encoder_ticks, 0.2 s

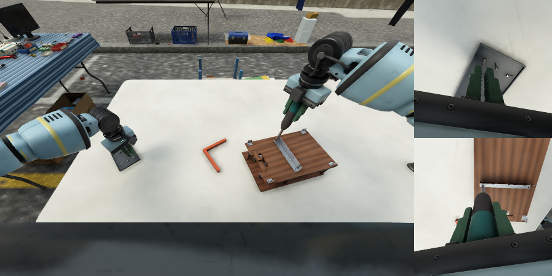R joints 103 46 -74 87 -96 100 -80, 551 -299 244, 0 -1 -100, -86 -50 0, 33. L joints 88 51 -87 84 77 -74 88, 521 348 40, 0 0 -100, -80 59 0, 7. Torso joints 454. Base. Camera 161 0 602, 62 0 -78, 0 -100 0
3218,2567,1203,3037,953,3183,1136,33,3048,2625,1054,3003,2921,1209,3054,7,454,0,0,2048

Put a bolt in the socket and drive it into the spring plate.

3216,2574,1203,3047,950,3180,1139,1,3047,2625,1053,3004,2921,1210,3054,9,454,0,0,2048
